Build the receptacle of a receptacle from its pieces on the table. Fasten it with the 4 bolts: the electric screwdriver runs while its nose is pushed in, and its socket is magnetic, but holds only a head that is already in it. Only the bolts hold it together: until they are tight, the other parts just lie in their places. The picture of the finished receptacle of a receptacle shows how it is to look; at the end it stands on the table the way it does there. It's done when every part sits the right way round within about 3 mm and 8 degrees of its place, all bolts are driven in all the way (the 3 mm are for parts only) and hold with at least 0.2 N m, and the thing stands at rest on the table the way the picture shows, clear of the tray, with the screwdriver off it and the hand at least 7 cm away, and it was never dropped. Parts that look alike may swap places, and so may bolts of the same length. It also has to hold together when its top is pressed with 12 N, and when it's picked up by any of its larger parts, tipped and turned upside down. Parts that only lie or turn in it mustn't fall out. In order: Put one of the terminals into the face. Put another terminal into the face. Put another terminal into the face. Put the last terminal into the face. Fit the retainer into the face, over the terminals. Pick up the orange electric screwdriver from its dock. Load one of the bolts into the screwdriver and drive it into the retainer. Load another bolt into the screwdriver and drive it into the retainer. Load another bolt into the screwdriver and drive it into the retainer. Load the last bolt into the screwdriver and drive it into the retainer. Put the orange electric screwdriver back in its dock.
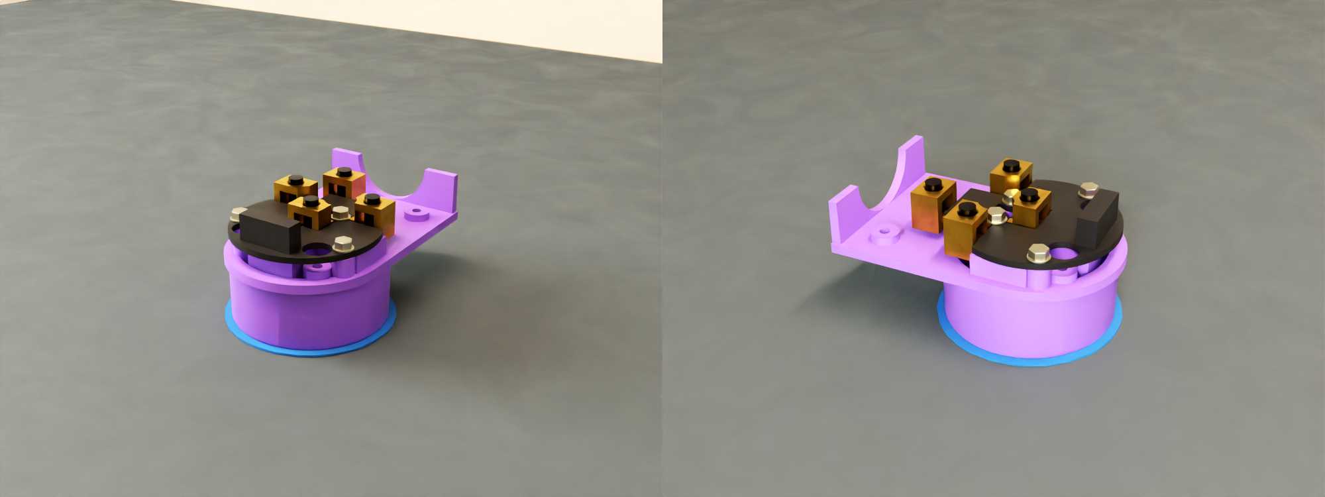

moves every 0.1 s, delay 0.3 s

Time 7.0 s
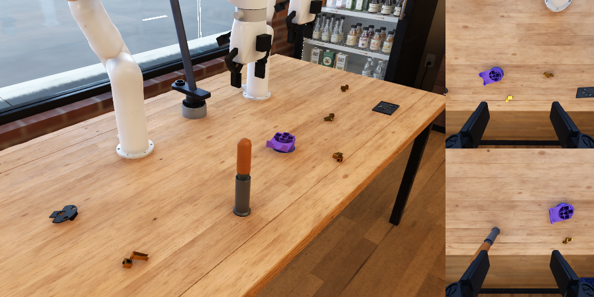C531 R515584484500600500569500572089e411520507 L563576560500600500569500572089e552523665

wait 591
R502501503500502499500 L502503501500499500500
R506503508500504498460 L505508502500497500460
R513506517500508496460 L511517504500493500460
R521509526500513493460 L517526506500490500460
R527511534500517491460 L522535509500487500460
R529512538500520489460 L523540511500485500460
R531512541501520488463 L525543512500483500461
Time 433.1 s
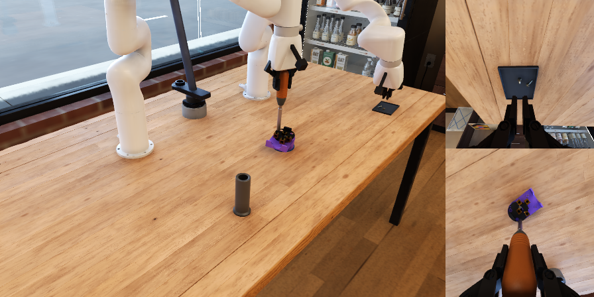C531 R547605532501600500409501459035e442520521 L666641598524593527424501565008e572528620

hold
hold
hold
hold
hold
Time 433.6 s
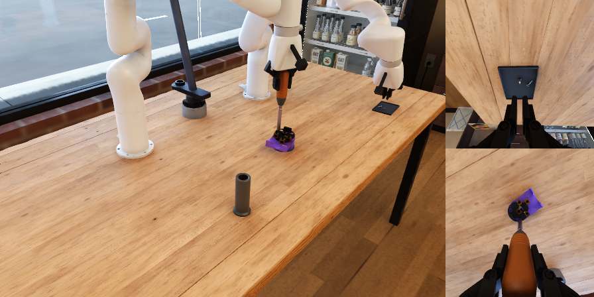C531 R547605532501600500409501459035e442520521 L666641598524593527424501565008e572528620

hold
hold
hold
hold
hold
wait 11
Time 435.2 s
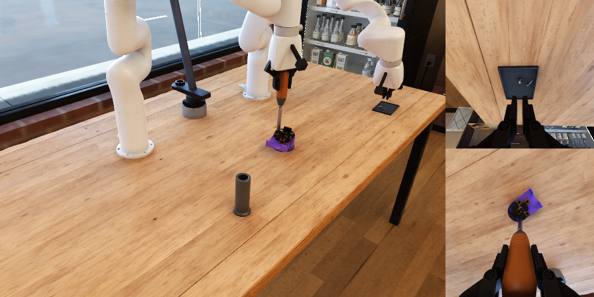C531 R547605532501600500409501459035e443520521 L666641598524593527424501565008e572528620

hold
hold
hold
hold
hold
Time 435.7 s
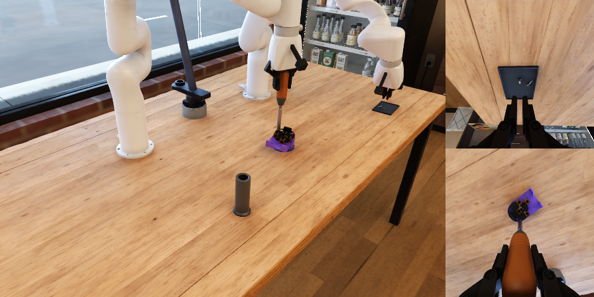C531 R547605532501600500409501459035e443520521 L666641598524593527424501565008e572528620

hold
hold
hold
hold
hold
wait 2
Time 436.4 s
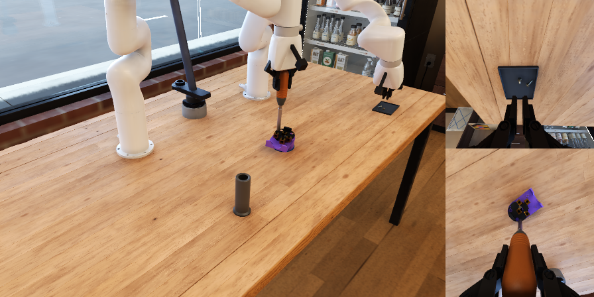C531 R547605532501600500409501459035e443520521 L666641598524593527424501565008e572528620

hold
hold
hold
hold
hold
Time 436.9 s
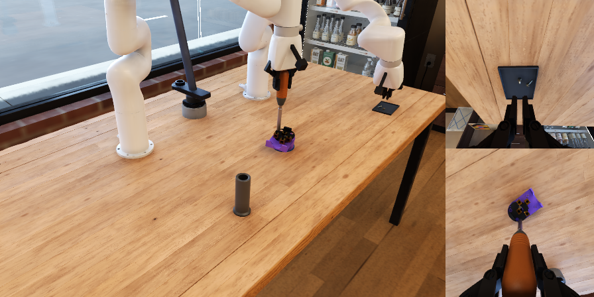C531 R547605532501600500409501459035e443520521 L666641598524593527424501565008e572528620

hold
hold
hold
hold
hold
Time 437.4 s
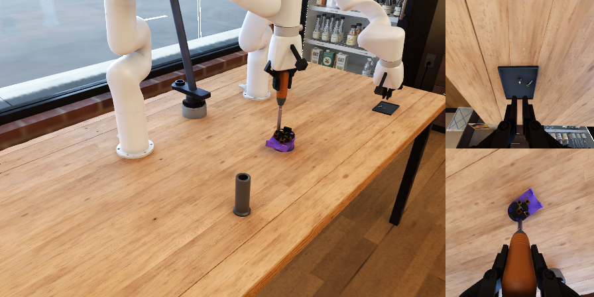C531 R547605532501600500409501459035e443520521 L666641598524593527424501565008e572528620

hold
hold
hold
hold
hold
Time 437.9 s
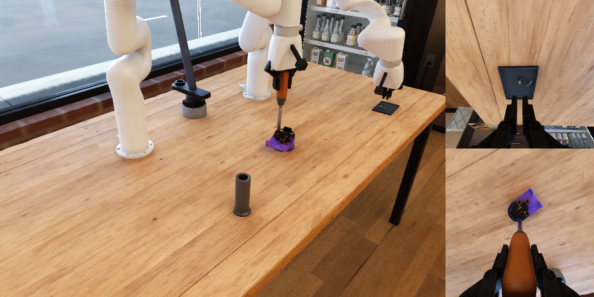C531 R547605532501600500409501459035e443520521 L666641598524593527424501565008e572528620

hold
hold
hold
hold
hold
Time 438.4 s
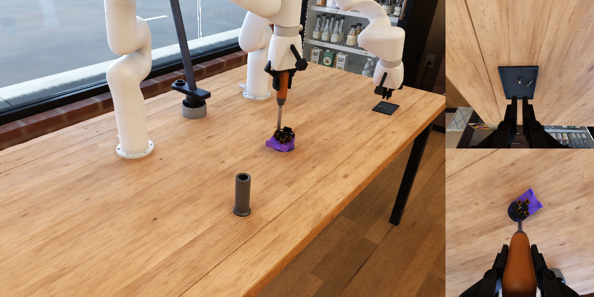C531 R547605532501600500409501459035e443520521 L666641598524593527424501565008e572528620

hold
hold
hold
hold
hold
hold
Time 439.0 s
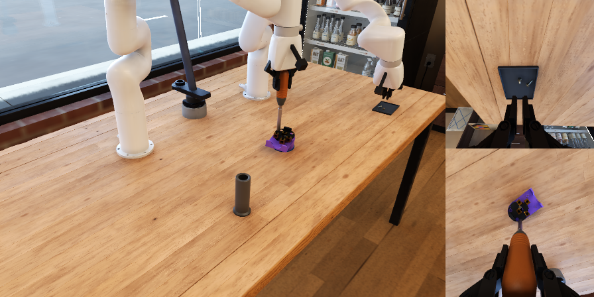C531 R547605532501600500409501459035e443520521 L666641598524593527424501565008e572528620

hold
hold
hold
hold
hold
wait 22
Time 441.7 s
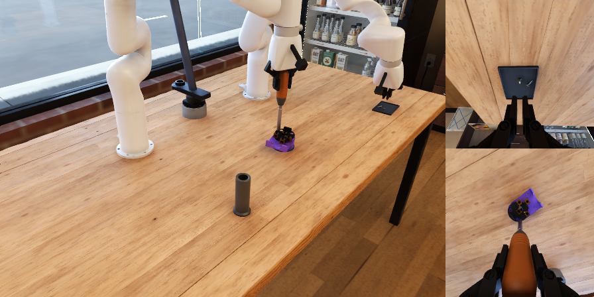C531 R547605532501600500409501459035e443520521 L666641598524593527424501565008e572528620

hold
hold
hold
hold
hold
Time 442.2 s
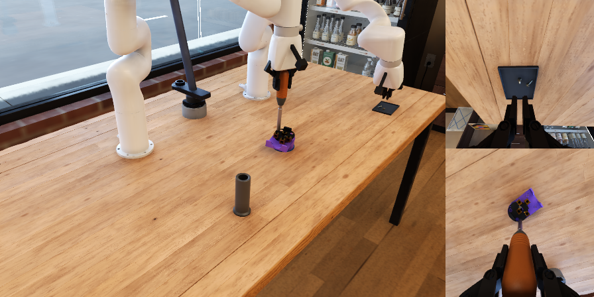C531 R547605532501600500409501459035e443520521 L666641598524593527424501565008e572528620

hold
hold
hold
hold
hold
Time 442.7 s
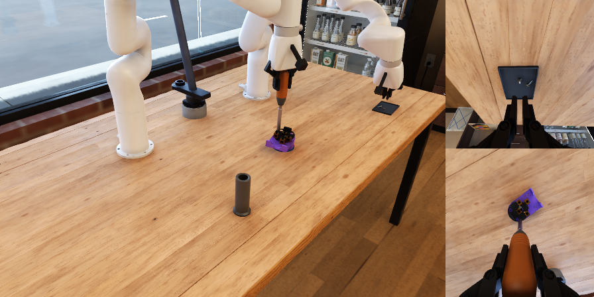C531 R547605532501600500409501459035e443520521 L666641598524593527424501565008e572528620

hold
hold
hold
hold
hold
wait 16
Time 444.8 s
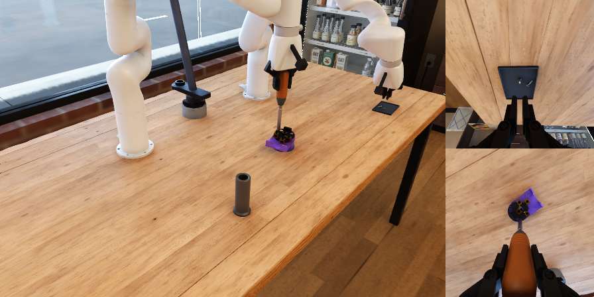C531 R547605532501600500409501459035e443520521 L666641598524593527424501565008e572528620

hold
hold
hold
hold
hold
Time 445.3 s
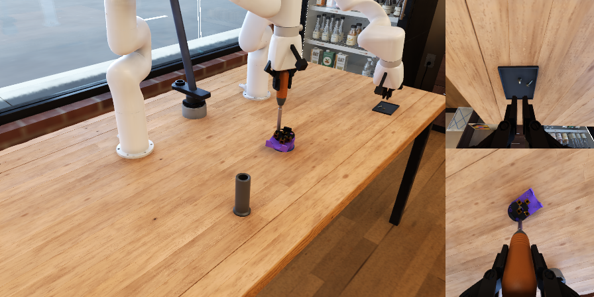C531 R547605532501600500409501459035e443520521 L666641598524593527424501565008e572528620

hold
hold
hold
hold
hold
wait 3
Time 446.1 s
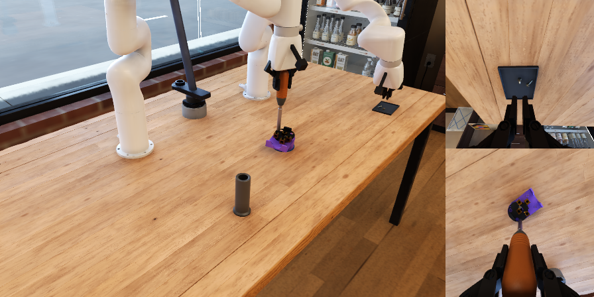C531 R547605532501600500409501459035e443520521 L666641598524593527424501565008e572528620

hold
hold
hold
hold
hold
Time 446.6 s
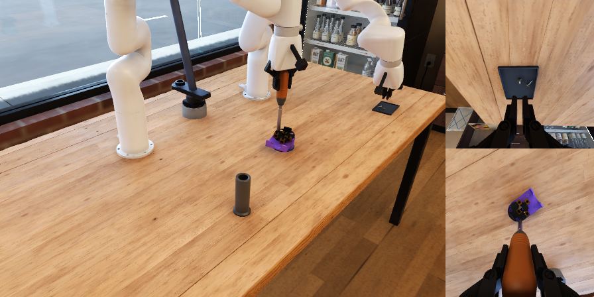C531 R547605532501600500409501459035e443520521 L666641598524593527424501565008e572528620

hold
hold
hold
hold
hold
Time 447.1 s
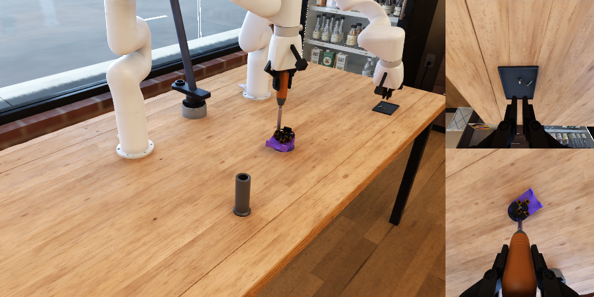C531 R547605532501600500409501459035e443520521 L666641598524593527424501565008e572528620

hold
hold
hold
hold
hold
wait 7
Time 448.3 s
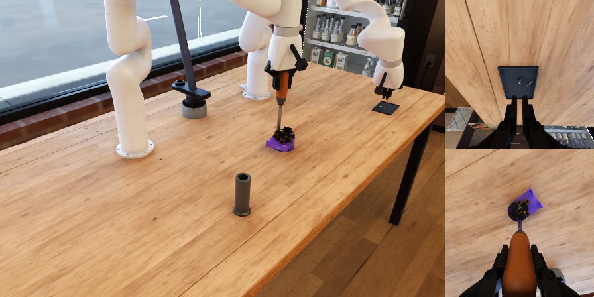C531 R547605532501600500409501459035e443520521 L666641598524593527424501565008e572528620

hold
hold
hold
hold
hold
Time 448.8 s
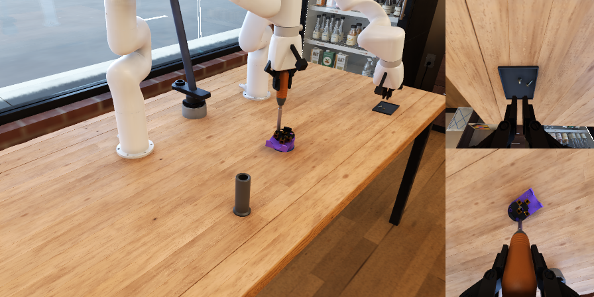C531 R547605532501600500409501459035e443520521 L666641598524593527424501565008e572528620

hold
hold
hold
hold
hold
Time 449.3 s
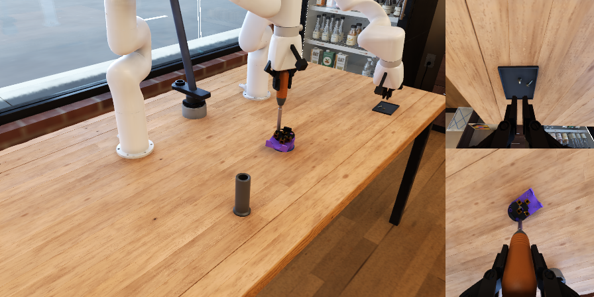C531 R547605532501600500409501459035e443520521 L666641598524593527424501565008e572528620

R500499500
hold
hold
hold
hold
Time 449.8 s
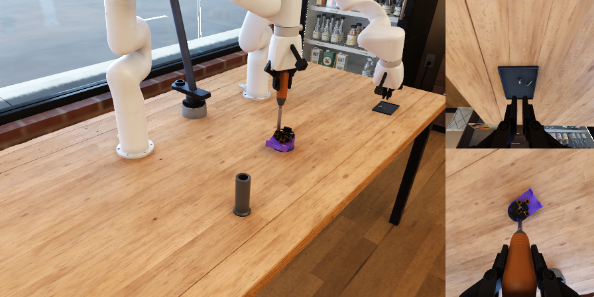C531 R547605532501600500409501459035e443520521 L666641598524593527424501565008e572528620

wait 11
R500499501
R500500502500500500500
R499500503499500500500
R499501505499500500500
R498501505498500499500
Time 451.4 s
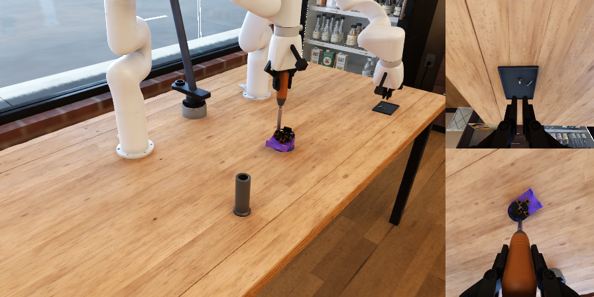C531 R547605532501600500409501459035e442520521 L666641598524593527424501565008e572528620

R500499500501500500500
hold
hold
R500500501499500500500
hold
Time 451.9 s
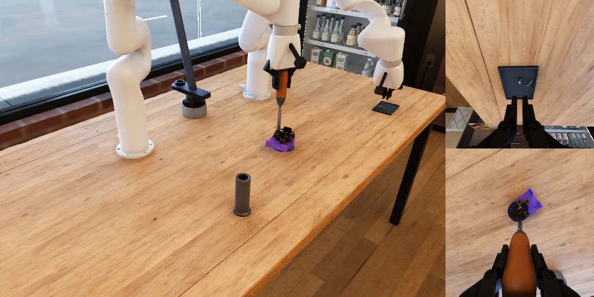C531 R547605533502600497409500459035e442520521 L666641598524593527424501565008e572528620

hold
hold
hold
hold
hold
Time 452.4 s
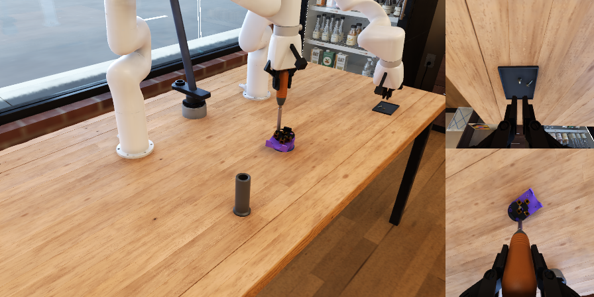C531 R547605533501600498408500460035e443520521 L666641598524593527424501565008e572528620

hold
hold
hold
hold
hold
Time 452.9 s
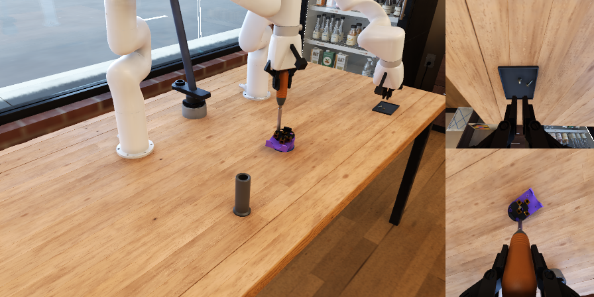C531 R547605533501600499408500460035e443520521 L666641598524593527424501565008e572528620

hold
hold
hold
hold
hold
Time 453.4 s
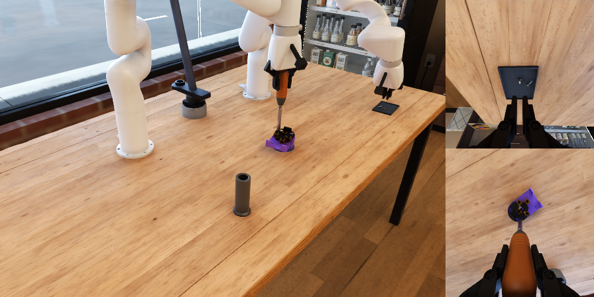C531 R547605533501600499408501460035e443520521 L666641598524593527424501565008e572528620

hold
hold
hold
hold
hold
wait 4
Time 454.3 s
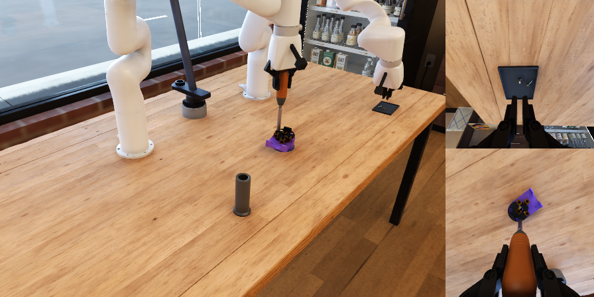C531 R547605533501600499408501460035e443520521 L666641598524593527424501565008e572528620

hold
hold
hold
hold
hold
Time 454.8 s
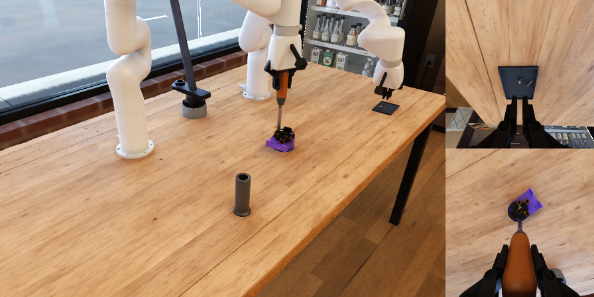C531 R547605533501600499408501460035e442520521 L666641598524593527424501565008e572528620

hold
hold
hold
hold
hold
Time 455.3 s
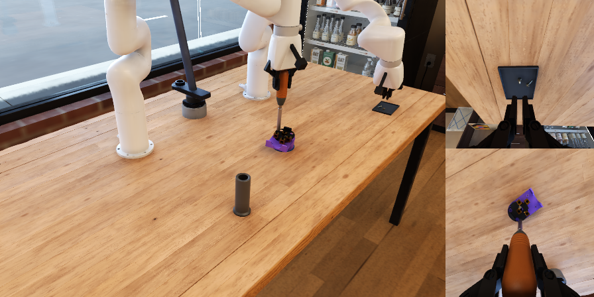C531 R547605533501600499408501460035e442520521 L666641598524593527424501565008e572528620

hold
hold
hold
hold
hold
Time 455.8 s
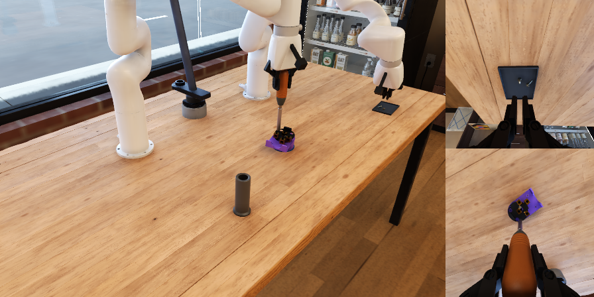C531 R547605533501600499408501460035e442520521 L666641598524593527424501565008e572528620

hold
hold
hold
hold
hold
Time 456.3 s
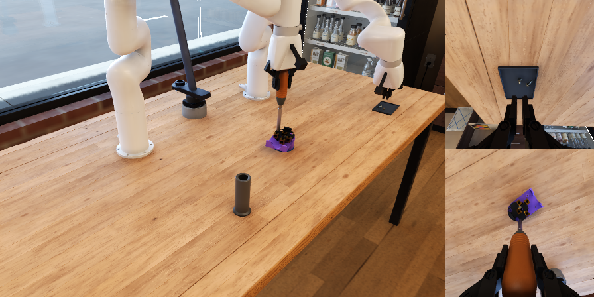C531 R547605533501600499408501460035e442520521 L666641598524593527424501565008e572528620

hold
hold
hold
hold
hold
